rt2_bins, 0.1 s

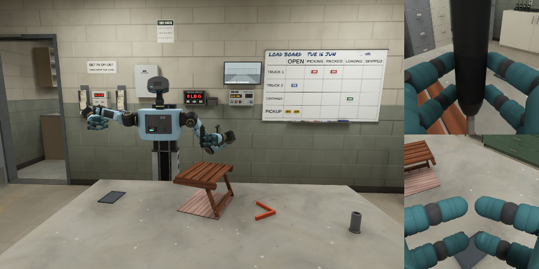R 443 -271 410, 66 67 -34, 71 -71 -1, 5, tips 19 -11 109, 19 10 109, -19 10 109, -19 -10 109. L 388 341 327, 62 -79 0, -79 -62 0, 21, tips 19 19 130, 19 -18 130, -19 -19 130, -19 19 130. Base. Camera 1825 425 625, -98 -6 -18, -6 100 0

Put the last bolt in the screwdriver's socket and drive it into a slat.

0 128 128 128 128 128 128 245 128 128 128 128 128 128 128 128 128 128 128 128 129 128 127 128 128 128 242 128 128 128 128 128 128 128 128 128 128 128 128 128 128 128
